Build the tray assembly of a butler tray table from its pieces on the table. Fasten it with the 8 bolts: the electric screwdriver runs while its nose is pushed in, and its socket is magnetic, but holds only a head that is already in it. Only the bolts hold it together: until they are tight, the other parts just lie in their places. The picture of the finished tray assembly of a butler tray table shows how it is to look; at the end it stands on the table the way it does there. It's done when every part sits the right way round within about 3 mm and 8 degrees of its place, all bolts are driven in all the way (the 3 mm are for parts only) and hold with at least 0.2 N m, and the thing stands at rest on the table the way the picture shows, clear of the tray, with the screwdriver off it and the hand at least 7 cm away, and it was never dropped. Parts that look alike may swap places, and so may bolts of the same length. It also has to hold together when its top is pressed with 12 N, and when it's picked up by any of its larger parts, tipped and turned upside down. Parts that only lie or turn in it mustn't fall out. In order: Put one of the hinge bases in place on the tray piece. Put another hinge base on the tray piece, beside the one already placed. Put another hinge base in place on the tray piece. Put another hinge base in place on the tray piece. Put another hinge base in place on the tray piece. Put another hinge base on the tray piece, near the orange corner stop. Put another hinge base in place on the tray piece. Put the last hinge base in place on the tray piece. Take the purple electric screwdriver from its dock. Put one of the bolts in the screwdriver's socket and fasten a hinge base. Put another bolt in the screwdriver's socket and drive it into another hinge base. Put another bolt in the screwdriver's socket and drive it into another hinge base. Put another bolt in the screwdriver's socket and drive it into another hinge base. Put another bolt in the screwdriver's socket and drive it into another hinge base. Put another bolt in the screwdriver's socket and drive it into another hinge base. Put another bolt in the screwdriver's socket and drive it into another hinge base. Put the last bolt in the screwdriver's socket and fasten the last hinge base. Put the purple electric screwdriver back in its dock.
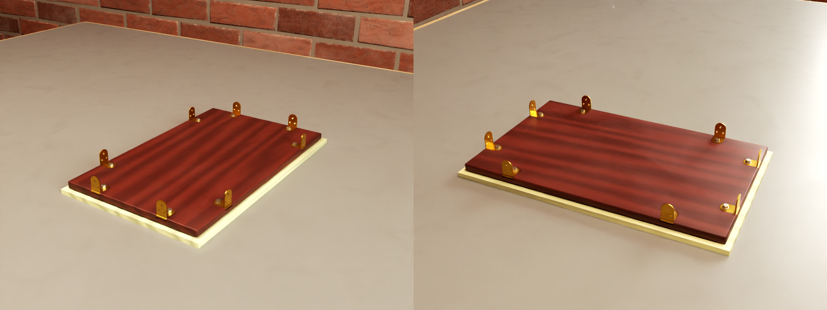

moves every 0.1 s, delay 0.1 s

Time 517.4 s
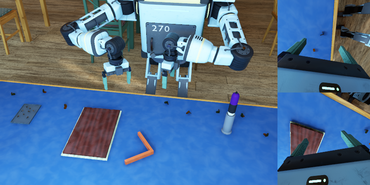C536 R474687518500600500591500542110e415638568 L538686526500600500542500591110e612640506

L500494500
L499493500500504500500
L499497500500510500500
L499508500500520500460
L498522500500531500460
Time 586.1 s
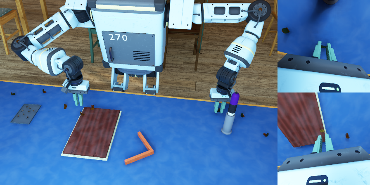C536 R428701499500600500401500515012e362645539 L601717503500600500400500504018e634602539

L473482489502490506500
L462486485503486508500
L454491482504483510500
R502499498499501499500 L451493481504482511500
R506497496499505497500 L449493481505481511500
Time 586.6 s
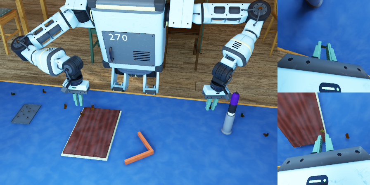C536 R428701499500600500401500515012e362645539 L585708497488599503402488483018e634605538

R513494492500511495504 L449492481506481511500
R522490486501519491500 L449492481506482510500
R531485480501527488500 L450491480507482510500
R538482476502533485497 L451492480508482510500
R541481473504535484500 L451492481509483510500
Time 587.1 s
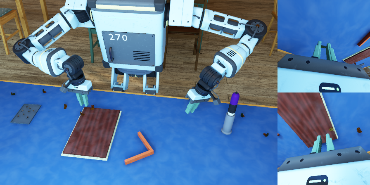C536 R437696493512599499410512541016e366647535 L558704487467594506418475449018e631625530

R541481473507535483500 L450491481509483510500e481532477
R541480473508535482500 L449491481510483510500
R540479474510534482500 L449491481511484510500
R540479474512533482500 L449491481511484510500
R540479473514532481500 L451491479511484509500
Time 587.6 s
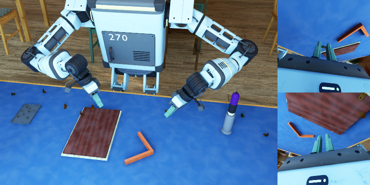C536 R459685478541591494460524589013e377654527 L530699476448585510444475421018e620644517

R538482474515529482500 L451491479513485509500
R535488478514525485500 L450490481514486510500
R529496483510518488500 L451490482513486509500
R523504489506511493500 L454490482512487508500
R516508494503506496500 L462491485511490507500
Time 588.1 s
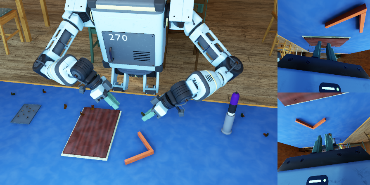C536 R479678466562578490512503599013e391661521 L503694466432572513471489405018e602657506

R510509498 L475494489508493505500
R506506500500500500500 L486497494504496503500
R503503500 L494498498501498501500
hold
hold
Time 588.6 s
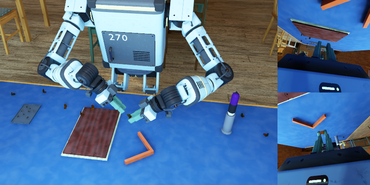C536 R484681464564576489517500599013e395663520 L491691461425565513483500401018e592661502

hold
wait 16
R501501500
R502504499500500499500
R505507499500500498500
R508510499500499498500
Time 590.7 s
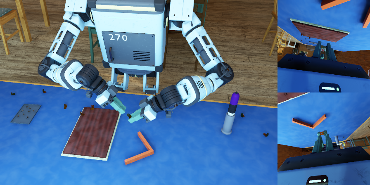C536 R485683464565576489517500599013e395663520 L491691461425565513483500401018e593661502

R509510498500499498500
R508509498
R506507499
R504505499
R502502500
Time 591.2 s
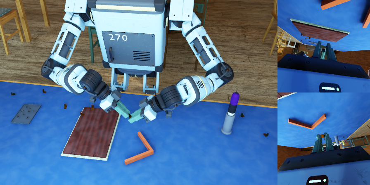C536 R489687463566574490516499599013e399666521 L491691461425565513483500401018e593661502

R501501500
R501500500500500500487
hold
hold
hold
